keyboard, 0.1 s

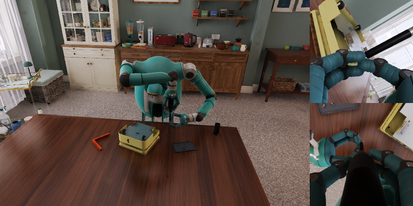R 115 681 1248, -2 100 0, -99 -2 -11, 23, tips 0 -21 145, 12 19 146, -12 19 146. L 110 794 1252, -96 2 -27, -16 -83 54, 0, tips 0 4 128, 12 -3 130, -12 -3 130. Base. Camera 922, 0 46 89, 100 -1 0

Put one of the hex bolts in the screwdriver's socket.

R> w1 q11 x15
